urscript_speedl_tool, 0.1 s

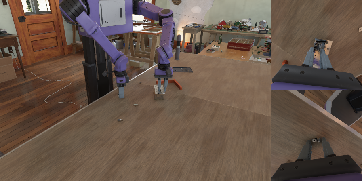R -87 512 978, 0 100 0, -14 0 99, 36. L 149 468 960, 0 100 0, -100 0 3, 23. Base. Camera 524, 0 45 89, 100 0 0

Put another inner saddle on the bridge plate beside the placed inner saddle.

speedl(in_tool([0.000, 0.000, 0.000, 0.00, 0.00, 0.00]), a=5) # right
rq_move(255) # right
speedl(in_tool([0.000, 0.000, 0.000, 0.00, 0.00, 0.00]), a=5) # left
rq_move(255) # left
set_base([0.000, 0.000, 0.00])
